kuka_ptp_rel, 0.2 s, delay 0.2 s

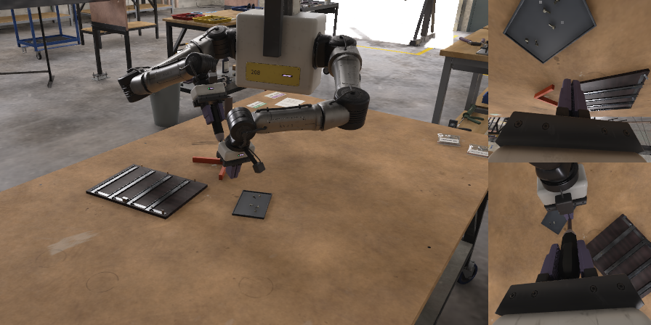R joints 66 35 -62 122 63 -81 29, 486 -55 241, 38 44 -81, 76 -64 0, 27. L joints 76 19 -85 78 94 -82 107, 559 30 111, -18 -23 -96, 77 -64 0, 2. Torso joints 283. Base. Camera 1660 472 705, -85 -31 -43, -35 94 2

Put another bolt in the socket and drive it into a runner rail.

R: GRIP(0.0)
L: PTP_REL {A1 -0.03, A2 0.03, A3 -0.03, A4 0.11, A5 -0.04, A6 0.02, A7 0.04}
L: GRIP(9.9)
